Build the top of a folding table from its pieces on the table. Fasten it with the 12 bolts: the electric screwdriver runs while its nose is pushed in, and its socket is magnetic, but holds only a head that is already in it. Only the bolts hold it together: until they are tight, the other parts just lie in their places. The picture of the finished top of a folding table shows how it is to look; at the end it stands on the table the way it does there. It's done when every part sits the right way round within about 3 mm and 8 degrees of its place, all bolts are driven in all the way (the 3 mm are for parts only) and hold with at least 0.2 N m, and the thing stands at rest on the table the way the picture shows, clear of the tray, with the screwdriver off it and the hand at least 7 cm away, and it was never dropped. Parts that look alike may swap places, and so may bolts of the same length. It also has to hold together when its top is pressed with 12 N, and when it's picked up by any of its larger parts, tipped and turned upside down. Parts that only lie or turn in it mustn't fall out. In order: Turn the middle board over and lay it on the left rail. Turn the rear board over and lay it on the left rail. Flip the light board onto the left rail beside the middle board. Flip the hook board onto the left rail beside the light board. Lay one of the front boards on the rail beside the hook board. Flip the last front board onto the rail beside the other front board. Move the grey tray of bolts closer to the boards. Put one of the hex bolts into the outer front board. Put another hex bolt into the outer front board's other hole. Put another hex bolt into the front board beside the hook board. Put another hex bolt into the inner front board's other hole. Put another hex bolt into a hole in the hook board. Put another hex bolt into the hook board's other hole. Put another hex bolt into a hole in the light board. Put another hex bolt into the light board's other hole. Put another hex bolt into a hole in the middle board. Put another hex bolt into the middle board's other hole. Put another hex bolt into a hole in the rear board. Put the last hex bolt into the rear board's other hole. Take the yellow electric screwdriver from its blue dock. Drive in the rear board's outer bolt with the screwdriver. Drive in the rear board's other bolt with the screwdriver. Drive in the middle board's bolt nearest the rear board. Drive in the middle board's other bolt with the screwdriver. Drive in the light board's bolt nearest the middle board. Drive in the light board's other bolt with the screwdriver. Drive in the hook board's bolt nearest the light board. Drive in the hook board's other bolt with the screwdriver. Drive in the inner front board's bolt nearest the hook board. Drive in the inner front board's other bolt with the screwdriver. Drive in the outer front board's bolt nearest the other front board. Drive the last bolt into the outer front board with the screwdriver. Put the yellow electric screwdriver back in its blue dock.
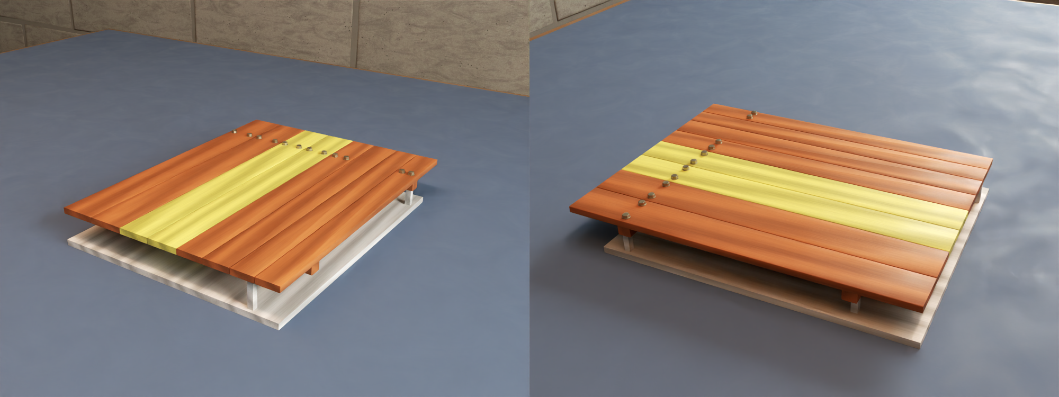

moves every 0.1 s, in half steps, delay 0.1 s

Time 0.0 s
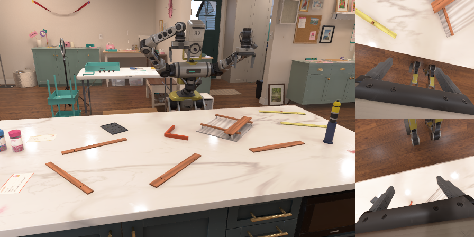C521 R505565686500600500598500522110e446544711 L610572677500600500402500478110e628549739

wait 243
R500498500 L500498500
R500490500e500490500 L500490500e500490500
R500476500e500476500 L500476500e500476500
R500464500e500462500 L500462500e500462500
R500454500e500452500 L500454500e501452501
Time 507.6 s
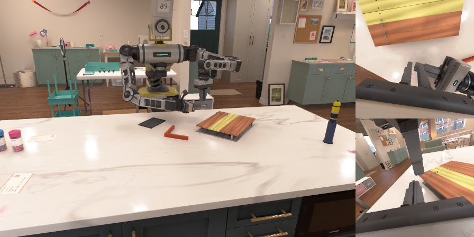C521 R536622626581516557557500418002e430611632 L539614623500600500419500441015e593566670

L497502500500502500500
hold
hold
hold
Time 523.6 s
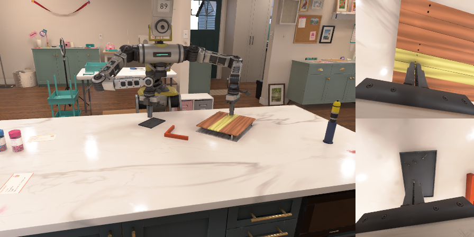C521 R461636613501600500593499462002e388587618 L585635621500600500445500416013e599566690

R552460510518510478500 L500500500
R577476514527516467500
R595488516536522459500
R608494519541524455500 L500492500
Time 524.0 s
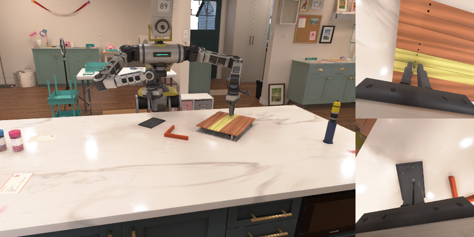C521 R474627615520597514587489453002e394589616 L585635621500600500445500416015e599566690

R609496520545524454500 L499482501
R608496519546522456500 L489470502500502500500
R608494516548520457500 L472462498500506500500
R608492513550518457500 L448458499500512500500
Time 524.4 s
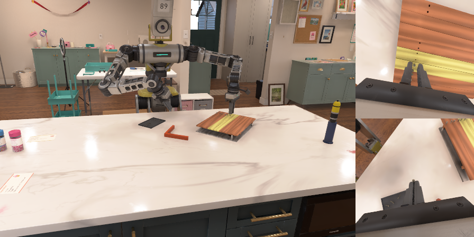C521 R494626618549580535575482436002e400597619 L584632621500600500445500417015e599565691

R606490513552518459500 L422462503500518500500
R604488514552514462500 L408464505500522500500e496494474
R604488514551512465500e587544543 L402464505500524500500
R595492516544508468500 L401464503501524501500
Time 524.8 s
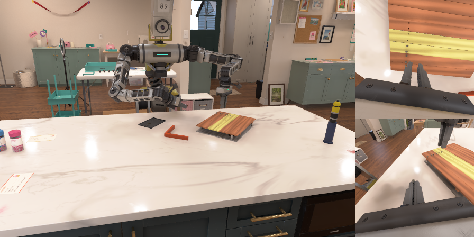C521 R520623621575539553561491421002e419609628 L566622622500600499433500426015e598564685

R578498521532506479500 L401466503501522501500
R557500521519504488500 L405470502500522500500
R534504517 L415478501500520500500
R516504509501500499500 L438488502501514501500
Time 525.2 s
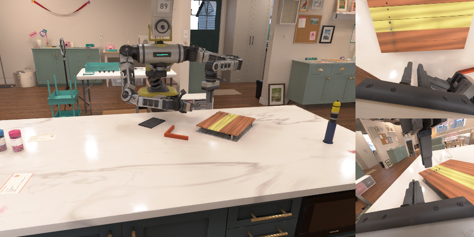C521 R535622625581516556557500418002e430612633 L545615622500600499422500438015e594566673

R505502506 L464498502501508501500
L484504501500504500500
L494504500
hold
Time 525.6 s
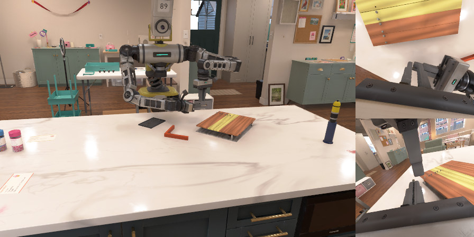C521 R536622626581516557557500418002e431612634 L538615623500600500418500442015e593567670

L500500500
hold
hold
hold
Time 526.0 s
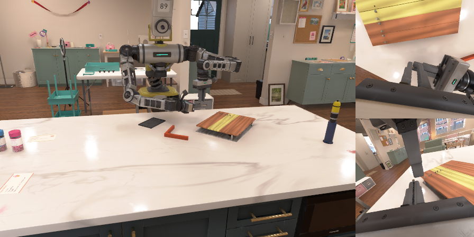C521 R536623626581516557557500418002e431612634 L538615623500600500418500442015e593567670

hold
hold
hold
hold
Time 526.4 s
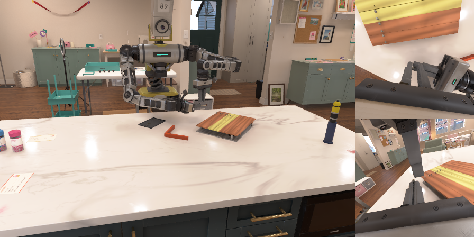C521 R536623626581516557557500418002e431612634 L538615623500600500418500442015e593567670

hold
hold
L498504504
L497510508
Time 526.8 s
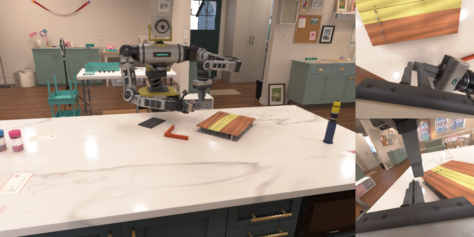C521 R536622626581516557557500418002e431612634 L538615623500600500418500442015e593567670

L495516510
L494520508
L494518505
L499512501
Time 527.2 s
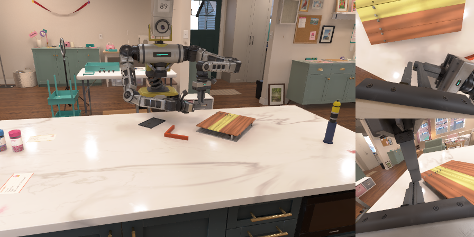C521 R536623626581516557557500418002e431612634 L537619625500600500418500442015e593568671

L500506500
hold
L500502500500500500495
hold
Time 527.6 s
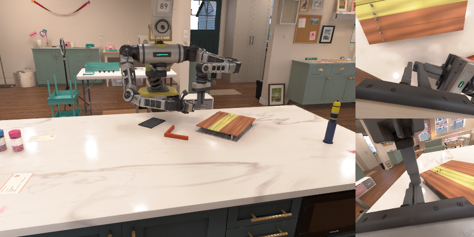C521 R536623626581516557557500418002e431612634 L537619625500600500418500442015e593568671

hold
L500500500500500500491
hold
hold
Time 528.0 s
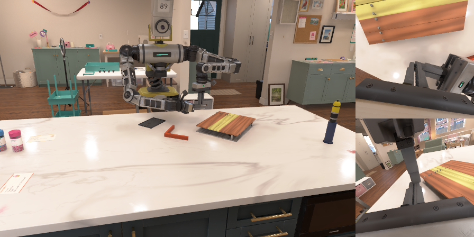C521 R536623626581516556557500418002e431612634 L537619625500600500418500442006e593568671

hold
hold
hold
hold
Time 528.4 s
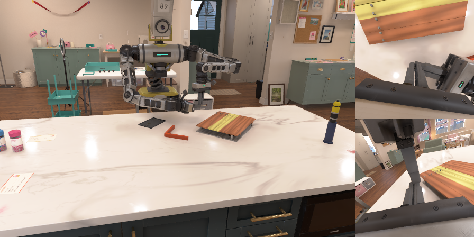C521 R536623626581516556557500418002e431612634 L537619625500600500418500442005e593568671

hold
hold
hold
hold
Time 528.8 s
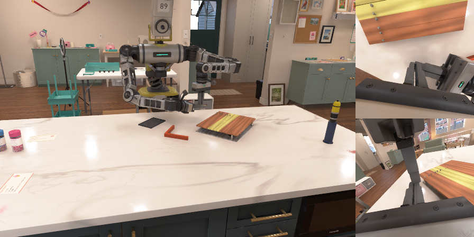C521 R536623626581516556557500418002e431612634 L537619625500600500418500442005e593568671

hold
hold
hold
hold
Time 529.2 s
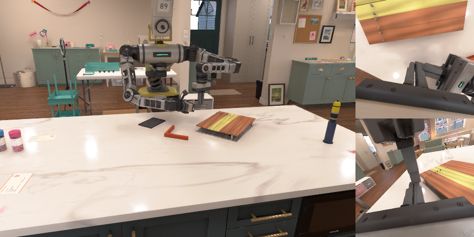C521 R536623626581516557557500418002e431612634 L537619625500600500418500442005e593568671

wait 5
R501500499500500500514
R501500499500500500508
hold
hold
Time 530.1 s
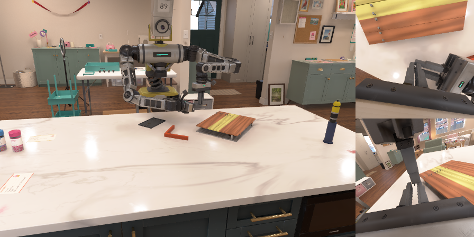C521 R536623626581516557557500418010e431612633 L537620625500600500418500442005e593568671

R496500498 L500498500e501492499
R489498494 L501492501
R476498492504502504500 L510486499500498500500
R462500497511504515500 L524486497500494500500
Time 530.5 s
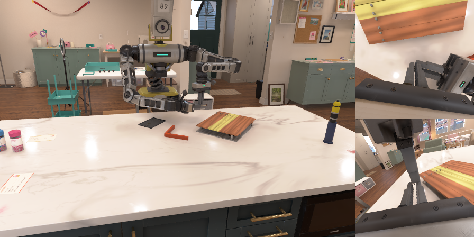C521 R535622626581516556557500418010e430612633 L537619625500600500418500442005e593567671

R451506509518506529500 L547494495500490500500
R442510528527510545500 L570506494500486500500
R437512543535516557500 L585518493500482500500
R433512552539522562500 L591522494500482500500
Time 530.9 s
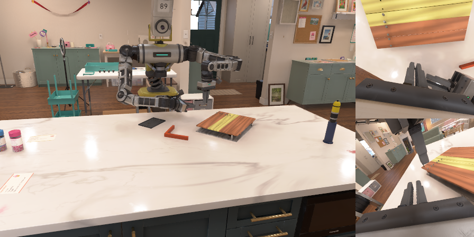C521 R524624629579528555548528417010e414612632 L549618624499600500424499435005e597565680

R433510554540526563500 L592522492500482500500
R435512556540530563500e435488502 L591524491500480500500
R438514548538534563500 L591526491499480499500
R442514534535538560500 L594524494500480497500
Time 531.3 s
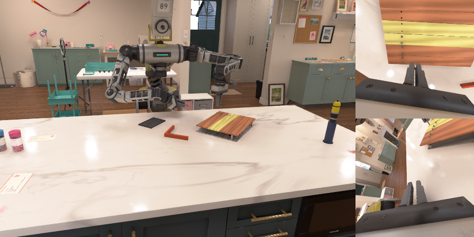C521 R511626639573545551515562423010e402610632 L566623622499600500432499426005e599564686

R447512518534540558500 L587524495500482497500
R452512503532544560500 L571526495500484500500
R454512493531548558500 L551528497500490500500
R452512489528550555500 L527522497499494499500
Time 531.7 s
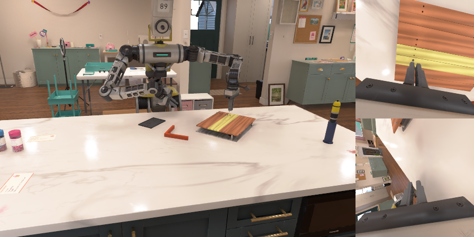C521 R499629644563564544463574444010e394606631 L584628621500600500443500418005e599564690

R452512489525554552500 L511514498
R452512489523556552500
R451510487519558551500 L500502500
R453510486516560548500
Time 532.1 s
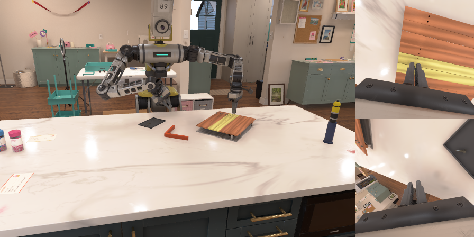C521 R488632641548581534417555487010e391603629 L588632620500600500445500416005e599565691

R454510482514564546500
R458510471510566544500
R461508454508568541500
R468508440505568539500
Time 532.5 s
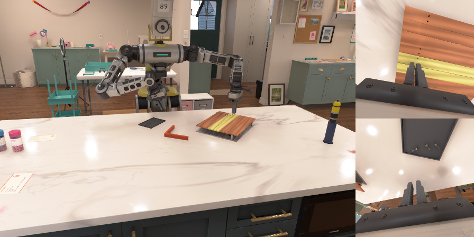C521 R479633637534591524408527528010e391603629 L588632620500600500445500416005e599565691

R471508429502570538500
R470508425499572535500
R470508425494572532500
R470508430491568529500
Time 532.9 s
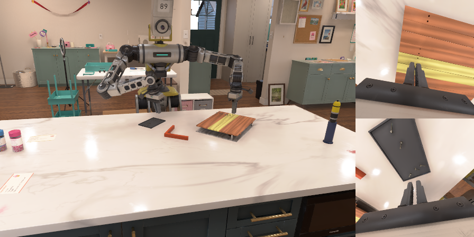C521 R472635623517598512431503572010e394601626 L588632620500600500445500416005e599565691

R473512440490560525500
R480522454491546516500
R486528470494528511500
R491528487497512505500
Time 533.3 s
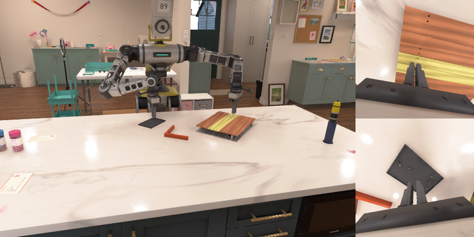C521 R466639609501600501471499596010e397601624 L588632620500600500445500416005e599565691

R496520496499504501500
hold
R500502500
hold
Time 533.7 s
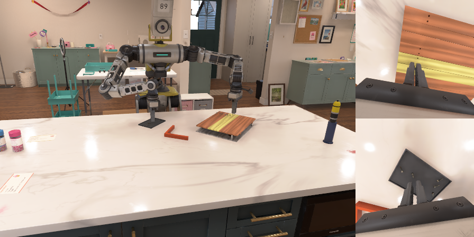C521 R465642608500600500475500597010e397602625 L588632620500600500445500416005e599565691

hold
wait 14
R497502500500502500500 L499502499
R492506497500504500500 L497504497
R488510495500506500500 L497504494
